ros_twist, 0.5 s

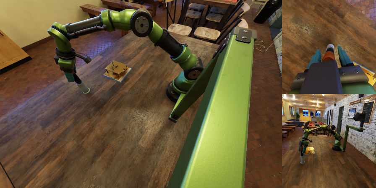R 543 336 156, 26 25 -93, 71 -70 1, 58. Camera 19 441 534, 30 -46 -83, -84 -55 0

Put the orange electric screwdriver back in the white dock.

twist: {linear: {x: -0.024, y: -0.023, z: 0.125}, angular: {x: 0.00, y: 0.00, z: 0.00}}
gripper: {position: 0.058}
